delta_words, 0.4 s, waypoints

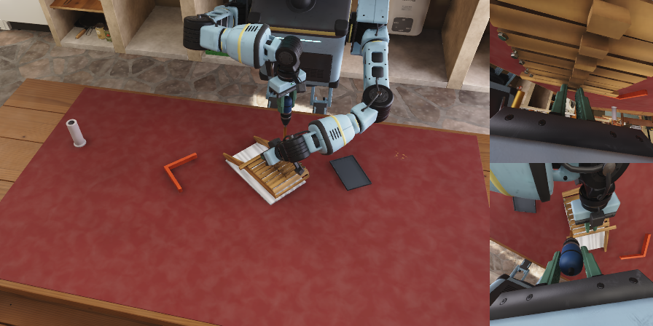R 106 952 1118, 0 100 0, -80 0 -60, 36. L 41 1139 1080, -42 70 57, -80 0 -59, 17. Base. Camera 1241, -2 74 67, 100 3 0

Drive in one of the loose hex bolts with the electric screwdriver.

R right 0 close 10 L right 1 down 7 tipaway 0 close 7
